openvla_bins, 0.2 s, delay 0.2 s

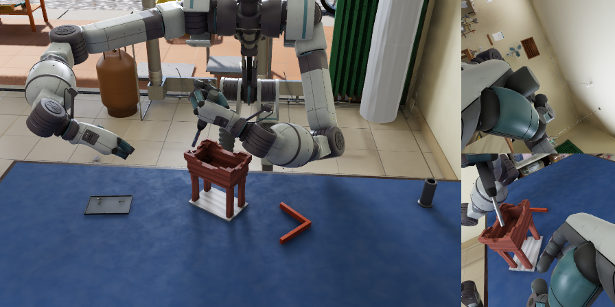R -331 -22 1472, 34 20 92, 81 44 -39, 2, tips 25 42 133, 27 75 135, 9 54 92. L -100 -206 1429, -45 -75 48, 81 -13 57, 0, tips 48 -80 126, 30 -52 80, 8 -50 80. Base. Camera 1803, 0 -83 -55

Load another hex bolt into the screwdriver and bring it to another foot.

120 139 138 152 135 171 4 128 128 128 128 128 128 128 128 128 112 127 144 82 143 126 0 127 127 127 128 128 128 127 128 128 128 128 128
